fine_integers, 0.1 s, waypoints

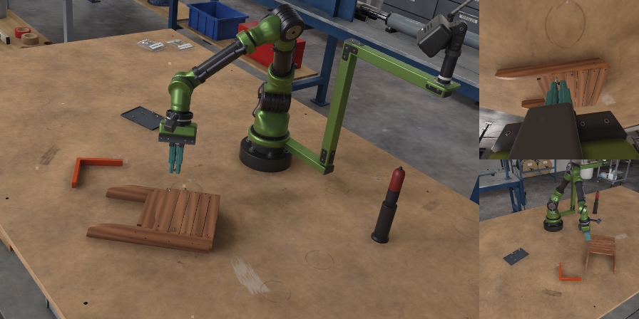R 391 58 874, 17 21 -96, -78 63 0, 6. Camera 1159 1131 1696, -59 -63 -51, -77 62 11
39103,5811,87380,-12460,26107,1675,610

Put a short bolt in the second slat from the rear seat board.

38869,7147,87627,-12865,24501,2615,7
